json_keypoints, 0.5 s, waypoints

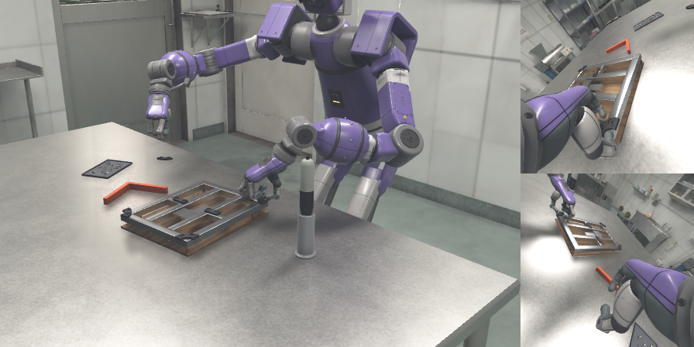R 522 -301 113, 0 1 -100, 76 65 0, 16, tips 17 25 107, 17 69 107, 7 43 74, -10 40 66. L 538 132 35, -1 -1 -100, -78 63 0, 16, tips 17 -25 107, 17 -69 108, 6 -43 72, -10 -40 64. Base. Camera 1525 1085 636, -67 -65 -35, -69 72 -1
{"right": {"points": [521.7, -301.8, 233.2, 507.9, -312.7, 113.1, 535.5, -289.2, 113.3], "thumb": [17.4, 24.9, 106.7], "index": [17.1, 68.7, 107.4], "middle": [6.7, 43.4, 74.1], "ring": [-9.8, 40.2, 66.1]}, "left": {"points": [539.6, 133.3, 154.7, 524.1, 143.7, 34.8, 552.4, 120.8, 34.6], "thumb": [17.0, -25.0, 106.7], "index": [17.2, -69.3, 107.8], "middle": [6.2, -43.3, 72.3], "ring": [-10.1, -40.0, 64.3]}, "base": [0.0, 0.0, 0.000]}

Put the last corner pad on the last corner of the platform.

{"right": {"thumb": [17.4, 24.6, 106.7], "middle": [6.7, 43.8, 73.5], "ring": [-9.8, 40.2, 66.2]}, "left": {"points": [539.5, 133.1, 165.9, 524.0, 143.5, 45.9, 552.4, 120.6, 45.8], "index": [17.3, -69.1, 107.8], "middle": [5.8, -43.3, 73.5], "ring": [-10.1, -40.2, 65.6]}}
